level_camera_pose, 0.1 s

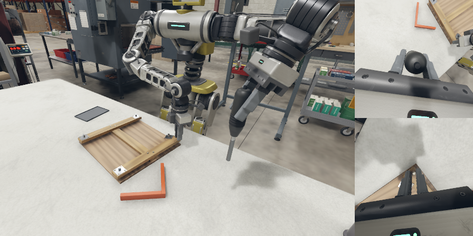R 22 437 637, 0 100 0, 40 0 -92, 12. L 143 177 367, -42 91 1, 0 -1 100, 36. Base. Camera 481, 2 48 88, 100 -4 0
R506609409500600500540500408012 L536544342458591501500499600036 B500500500

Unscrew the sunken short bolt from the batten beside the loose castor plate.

R505609409500600500515500401012 L536544342458591501500499600025
